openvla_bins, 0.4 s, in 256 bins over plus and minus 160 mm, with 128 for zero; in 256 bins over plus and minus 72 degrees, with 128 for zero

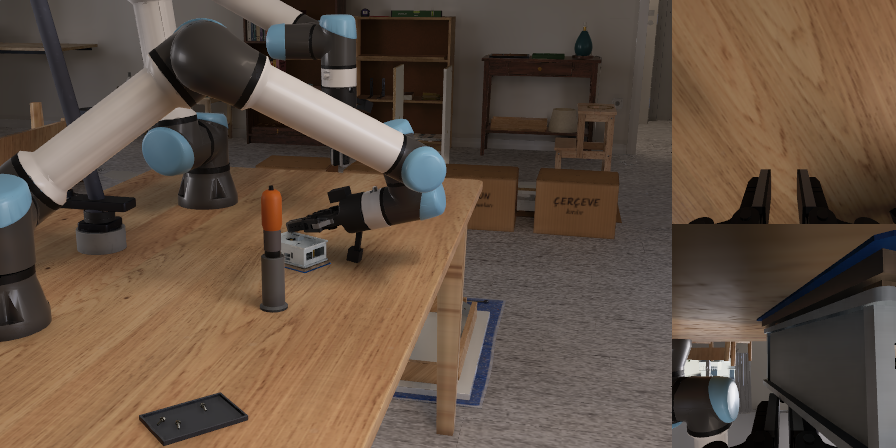R -72 1 1707, -90 18 39, -35 24 -91, 6. L 8 -152 1874, 1 96 27, 71 18 -68, 18. Camera 524, 0 -96 -27

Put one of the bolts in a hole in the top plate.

128 128 128 128 128 128 48 128 128 128 128 128 128 54
